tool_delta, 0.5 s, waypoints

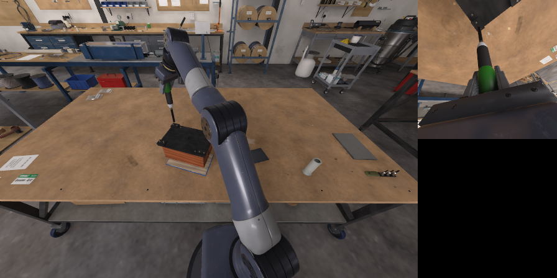R -199 298 616, -41 87 27, -57 -2 -82, 35. Base. Head 0 45. Camera 697, 0 71 70, 100 0 0

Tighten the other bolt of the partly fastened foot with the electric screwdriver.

R489503501505499508466 B501501500
